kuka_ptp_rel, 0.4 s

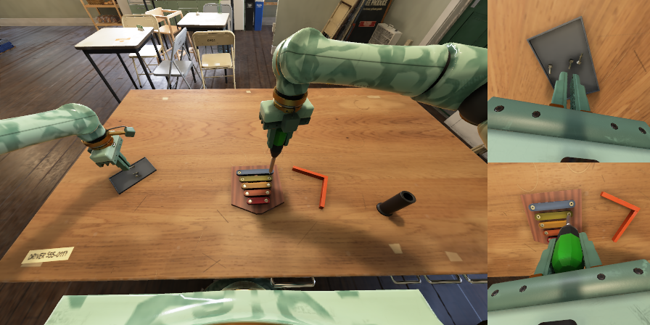R joints 106 29 -93 102 129 -108 97, 484 -101 214, 1 1 -100, 18 -98 0, 34. L joints 97 60 -109 81 115 -81 147, 520 428 59, 0 0 -100, -98 -22 0, 7. Torso joints 276. Base. Camera 166 -1 542, 60 -1 -80, -1 -100 0

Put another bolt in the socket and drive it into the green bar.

R: PTP_REL {A1 -2.26, A2 0.28, A3 -0.46, A4 0.66, A5 -3.06, A6 1.58, A7 -0.36}
R: GRIP(0.0)
L: PTP_REL {A1 -3.26, A2 -0.85, A3 -0.05, A4 -1.41, A5 -2.37, A6 4.27, A7 0.13}
L: GRIP(8.6)
